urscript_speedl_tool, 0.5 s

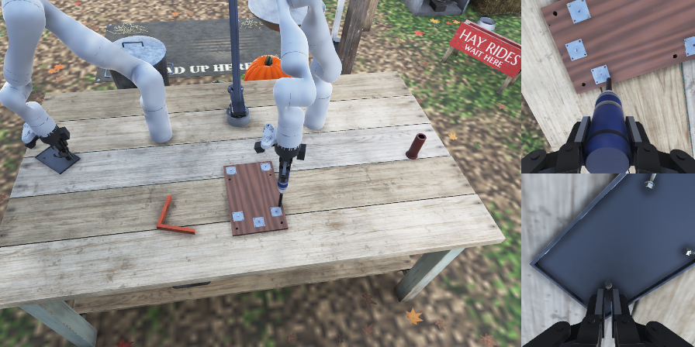R -710 1053 919, 13 99 4, -29 0 96, 6. L 104 871 707, 0 100 -1, 14 1 99, 34. Camera 1844, 3 78 63, 100 -3 0

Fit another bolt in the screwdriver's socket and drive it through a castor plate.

speedl(in_tool([0.002, 0.000, 0.007, 0.00, 0.00, 0.00]), a=5) # right
rq_move(231) # right
speedl(in_tool([0.000, 0.000, 0.004, 0.00, 0.00, 0.00]), a=5) # left
rq_move(254) # left
